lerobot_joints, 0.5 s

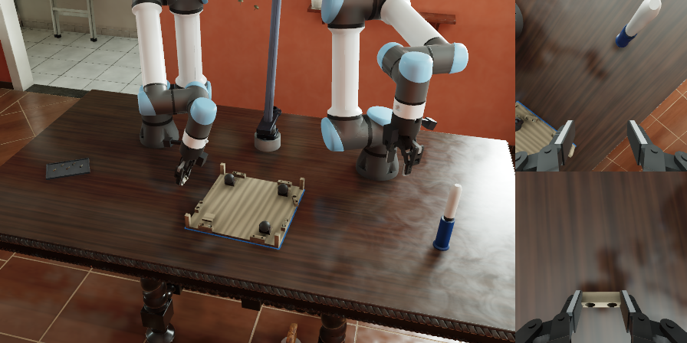R joints 26 4 131 126 106 -57, 358 -202 61, -3 -33 -95, -99 11 -1, 46. L joints -26 -13 109 96 90 -76, 469 469 295, -1 0 -100, 77 64 -1, 63. Camera 1724 401 1075, -80 -20 -56, -25 97 1
{"right_j1.pos": 25.8, "right_j2.pos": 4.5, "right_j3.pos": 131.4, "right_j4.pos": 125.6, "right_j5.pos": 106.3, "right_j6.pos": -56.6, "right_grip.pos": 54, "left_j1.pos": -25.9, "left_j2.pos": -13.4, "left_j3.pos": 109.3, "left_j4.pos": 95.8, "left_j5.pos": 90.1, "left_j6.pos": -76.0, "left_grip.pos": 73}

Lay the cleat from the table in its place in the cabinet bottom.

{"right_j1.pos": 19.3, "right_j2.pos": -2.7, "right_j3.pos": 140.1, "right_j4.pos": 138.7, "right_j5.pos": 87.3, "right_j6.pos": -65.7, "right_grip.pos": 40, "left_j1.pos": -25.8, "left_j2.pos": -13.4, "left_j3.pos": 109.3, "left_j4.pos": 95.8, "left_j5.pos": 90.1, "left_j6.pos": -76.0, "left_grip.pos": 73}
